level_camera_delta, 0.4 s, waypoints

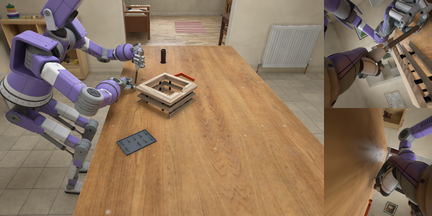R -162 625 1180, 79 39 48, -53 4 84, 0, tips 18 39 106, 19 52 108, 7 45 63, -10 43 56. L -90 470 1158, 72 9 -69, 67 18 72, 0, tips 36 -65 102, 20 -37 69, 5 -36 68, -9 -32 64. Base. Camera 638, 0 56 83, 100 -1 0

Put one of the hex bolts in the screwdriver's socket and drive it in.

R500500500t501504498i501496497m500500500r500500500 L500496500500500500500t498494496i501492488m501491488r500489487
